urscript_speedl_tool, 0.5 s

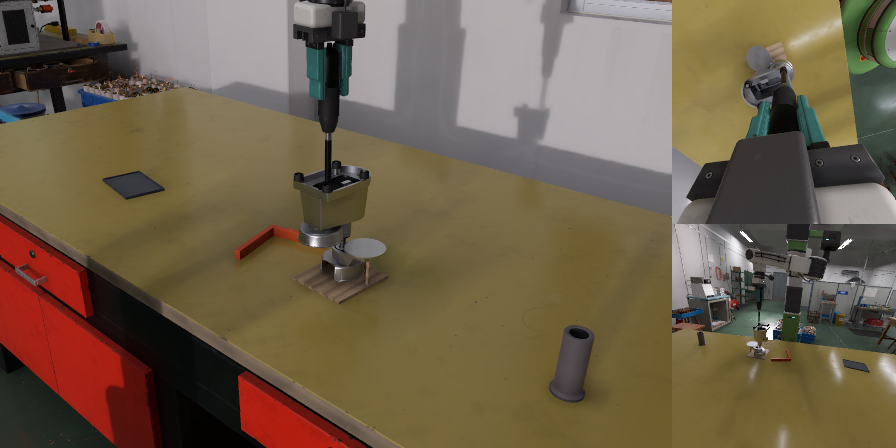R -7 224 952, 0 100 0, -80 0 -60, 33. Base. Camera 1346, 1 43 90, 100 -2 0

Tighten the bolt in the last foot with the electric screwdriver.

speedl(in_tool([0.011, 0.000, -0.014, 0.00, 0.00, 0.00]), a=5)
rq_move(255)
set_base([0.000, 0.000, 0.000])
